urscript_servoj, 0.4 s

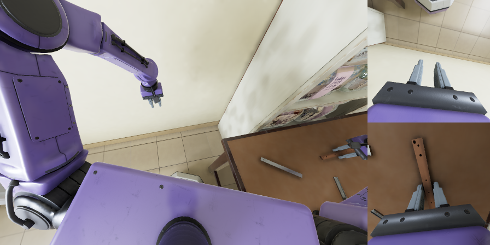R joints 94 61 23 31 -9 -77 41, 425 -734 13, 0 0 -100, 92 40 0, 27. L joints 144 4 5 109 0 -42 44, 480 231 109, 0 1 -100, -39 92 1, 30. Torso joints 701. Base. Camera 114 12 639, 47 9 -88, 19 -98 0
servoj([1.6442, 1.0716, 0.4063, 0.5349, -0.1490, -1.3352, 0.7230]) # right
rq_move(183) # right
servoj([2.5072, 0.0669, 0.0852, 1.8978, 0.0045, -0.7249, 0.7693]) # left
rq_move(175) # left
set_torso([0.701])
set_base([0.000, 0.000, 0.0000])

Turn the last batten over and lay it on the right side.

servoj([1.6962, 1.0863, 0.3846, 0.5736, -0.1796, -1.3306, 0.7293]) # right
rq_move(254) # right
set_base([0.000, 0.000, -0.0002])
